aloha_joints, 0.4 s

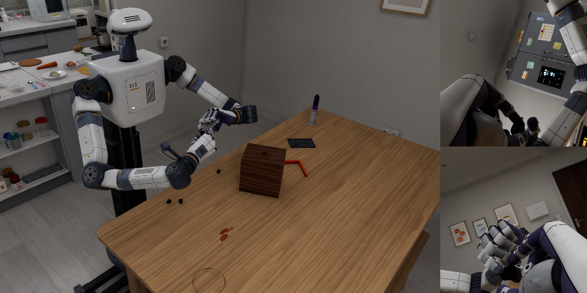R joints 48 22 -37 77 140 -74 -20, 506 -6 417, -70 69 -17, 50 65 57, 17, tips 15 24 125, 15 69 125, 7 44 72, -10 41 65, -22 40 58. L joints 46 33 -37 97 138 -62 -105, 498 7 419, 20 -91 -37, 59 42 -69, 4, tips 15 -34 124, 15 -62 126, 7 -44 69, -10 -41 61, -22 -40 55. Torso joints 760. Base. Camera 1317 -782 1065, -58 62 -53, 72 69 2
[0.801, 0.571, -0.648, 1.691, 2.417, -1.084, -1.825, 0.05, 0.015, -0.034, 0.124, 0.015, -0.062, 0.126, 0.007, -0.044, 0.069, -0.010, -0.041, 0.061, -0.022, -0.040, 0.055, 0.841, 0.386, -0.646, 1.347, 2.447, -1.285, -0.348, 0.17, 0.015, 0.024, 0.125, 0.015, 0.069, 0.125, 0.007, 0.044, 0.072, -0.010, 0.041, 0.065, -0.022, 0.040, 0.058, 0.760, 0.000, 0.000, 0.000]

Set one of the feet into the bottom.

[0.799, 0.576, -0.644, 1.692, 2.420, -1.088, -1.825, 0.01, 0.015, -0.036, 0.124, 0.015, -0.059, 0.125, 0.007, -0.044, 0.069, -0.010, -0.041, 0.062, -0.021, -0.040, 0.056, 0.844, 0.386, -0.644, 1.341, 2.448, -1.291, -0.348, 0.18, 0.016, 0.024, 0.125, 0.015, 0.069, 0.125, 0.006, 0.044, 0.074, -0.010, 0.040, 0.065, -0.021, 0.039, 0.059, 0.760, 0.000, 0.000, 0.000]
